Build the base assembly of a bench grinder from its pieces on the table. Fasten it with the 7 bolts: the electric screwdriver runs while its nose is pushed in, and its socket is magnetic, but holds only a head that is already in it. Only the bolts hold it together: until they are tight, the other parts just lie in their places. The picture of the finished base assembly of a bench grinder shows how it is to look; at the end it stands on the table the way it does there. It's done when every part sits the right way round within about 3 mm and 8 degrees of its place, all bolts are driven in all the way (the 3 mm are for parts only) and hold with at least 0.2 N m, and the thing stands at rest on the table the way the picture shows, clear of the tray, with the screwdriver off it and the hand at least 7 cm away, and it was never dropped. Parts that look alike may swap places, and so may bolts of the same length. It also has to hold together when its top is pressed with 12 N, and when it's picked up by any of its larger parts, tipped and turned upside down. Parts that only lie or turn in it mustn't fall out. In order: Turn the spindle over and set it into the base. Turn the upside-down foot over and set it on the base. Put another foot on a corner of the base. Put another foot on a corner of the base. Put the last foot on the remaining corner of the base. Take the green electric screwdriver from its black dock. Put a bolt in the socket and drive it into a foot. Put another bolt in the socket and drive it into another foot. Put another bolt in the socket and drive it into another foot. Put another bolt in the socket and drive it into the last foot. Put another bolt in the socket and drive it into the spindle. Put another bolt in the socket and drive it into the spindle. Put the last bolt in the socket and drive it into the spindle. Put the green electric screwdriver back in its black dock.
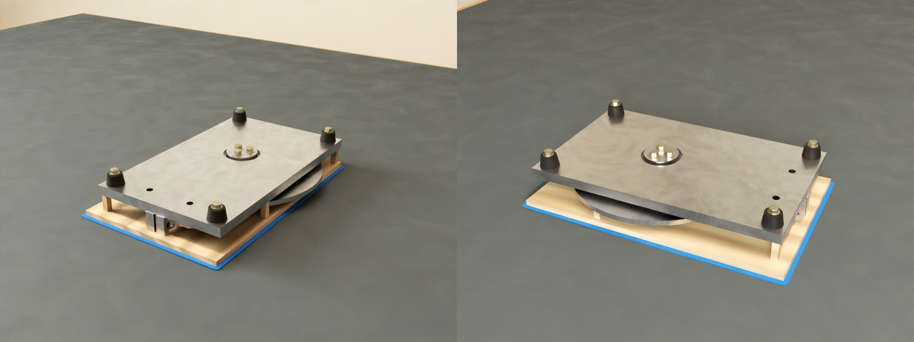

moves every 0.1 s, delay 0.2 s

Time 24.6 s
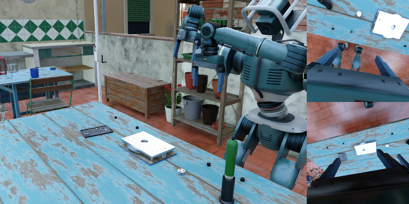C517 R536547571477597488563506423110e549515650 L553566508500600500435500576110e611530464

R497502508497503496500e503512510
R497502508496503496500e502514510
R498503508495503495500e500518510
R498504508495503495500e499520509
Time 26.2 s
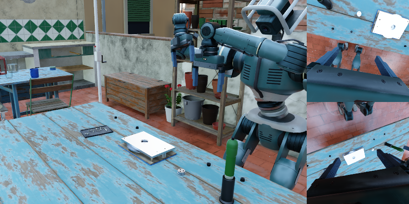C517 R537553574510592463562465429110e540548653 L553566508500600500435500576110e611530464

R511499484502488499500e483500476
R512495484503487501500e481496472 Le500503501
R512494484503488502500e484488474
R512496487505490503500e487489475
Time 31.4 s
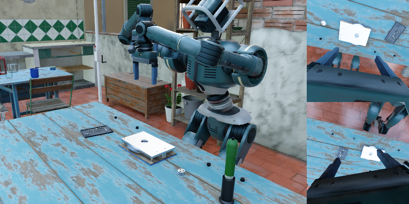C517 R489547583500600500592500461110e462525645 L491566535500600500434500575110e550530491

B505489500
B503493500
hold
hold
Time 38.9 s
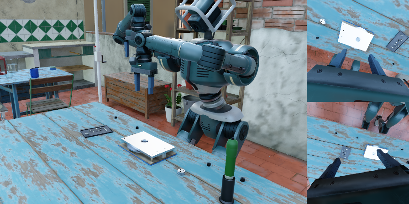C517 R481547587500600500592500461110e454525649 L492578527500600500424500565062e552534483

L526533467500488499500
L526534468500488499500
L527533468500488500500
L527532469500488500500
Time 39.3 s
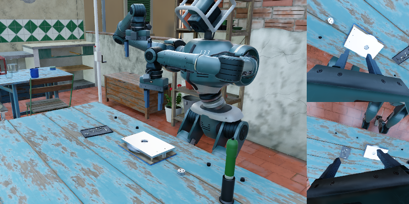C517 R481547587500600500592500461110e454525649 L501590515499600500415500553052e566542473

L527532470500489500500
L526532470500489500500
L526532469500488500500
L526532469500488500500
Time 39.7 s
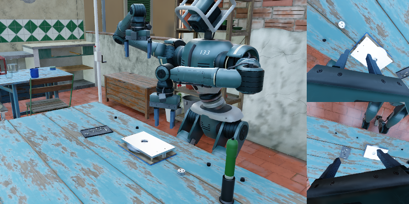C517 R481547587500600500592500461110e454525649 L513606499500600500406500535052e581549467

L526533470500489500500
L524534471500489500500
L519533474500490500500
L514531480500493499500
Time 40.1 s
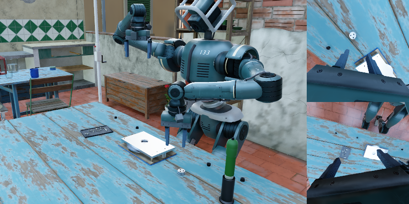C517 R481547587500600500592500461110e454525649 L524620485500600500402500518052e596555465

L507525490
L501518497499499500500
L499509501
L500503501
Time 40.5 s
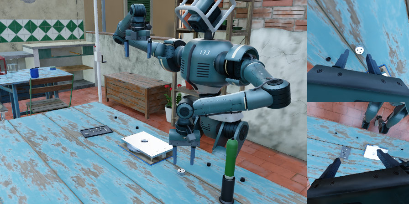C517 R481547587500600500592500461110e454525649 L530633477500600501400500508052e601560465

hold
hold
hold
hold
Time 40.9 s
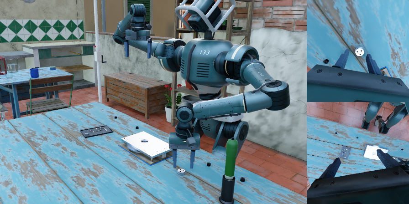C517 R481547587500600500592500461110e454525649 L530636477500600500400500508052e601561465

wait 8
L500500500500500500489
L498504499
L496508499
L496511500
L497512501
L499508501
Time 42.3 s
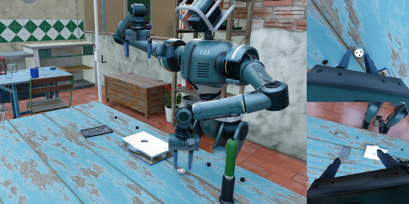C517 R481547587500600500592500461110e454525649 L529637477500600500400500508041e600562465

hold
hold
L500500500500500500480
hold
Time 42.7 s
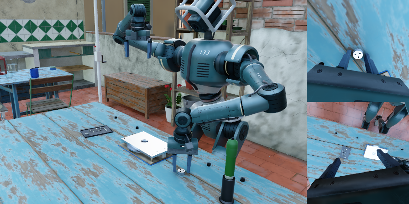C517 R481547587500600500592500461110e454525649 L528641477500600500400500508041e599563466

hold
hold
hold
hold
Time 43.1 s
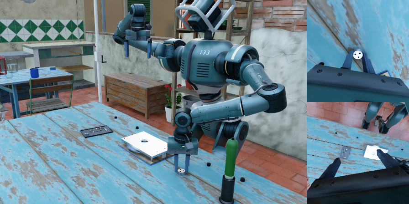C517 R481547587500600500592500461110e454525649 L528641477500600500400500508027e599563466

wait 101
R500500500500500500460
R500505495498503498460e501501504 L500494500
R501512489494506494460e502503509 L499486500501500501500
R502522480490511489460 L490478506506500505500
R502532473487516485460 L480473514512500511500
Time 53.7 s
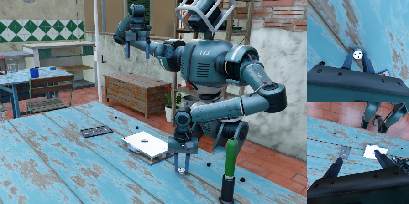C517 R481549585502600497591497458092e454525649 L528639477500600500400500508027e599563466

R501537467485518481460 L471476522519500518500
R500538464485519478468 L465480529526500524500
R500538463486519476500 L462482531529499526500
R500538462487519475500 L461481531529499527500
